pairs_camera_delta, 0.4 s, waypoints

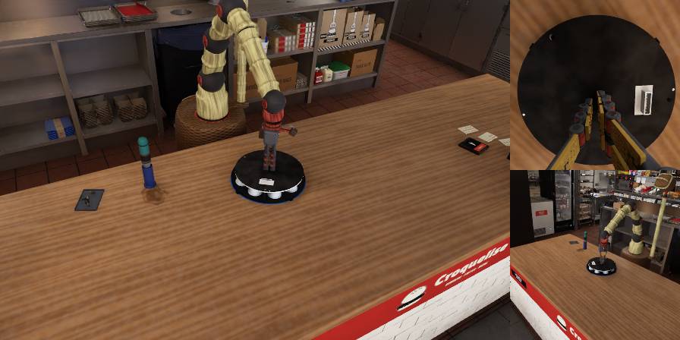R 59 -20 1540, -3 80 61, -16 59 -79, 7. Base. Camera 988, 3 -79 -61

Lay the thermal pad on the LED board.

position x=-2 y=+1 z=+0 rotation rx=+0.0 ry=+0.1 rz=-0.1 grip=-7 | base forward=+0 left=+0 turn_left=+0.0
